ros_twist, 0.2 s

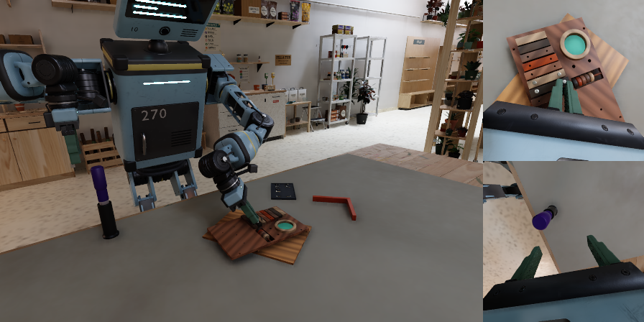R 338 -331 282, 0 0 -100, 100 -7 0, 85. L 547 87 47, 32 43 -85, 80 -60 0, 6. Base. Camera 1143 -336 472, -80 51 -31, 55 83 -3

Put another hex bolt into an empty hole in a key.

right_twist: {linear: {x: 0.000, y: 0.000, z: 0.000}, angular: {x: 0.00, y: 0.00, z: 0.00}}
right_gripper: {position: 0.085}
left_twist: {linear: {x: 0.000, y: 0.000, z: 0.000}, angular: {x: 0.00, y: 0.00, z: 0.00}}
left_gripper: {position: 0.000}
cmd_vel: {linear: {x: 0.000, y: 0.000}, angular: {z: 0.00}}
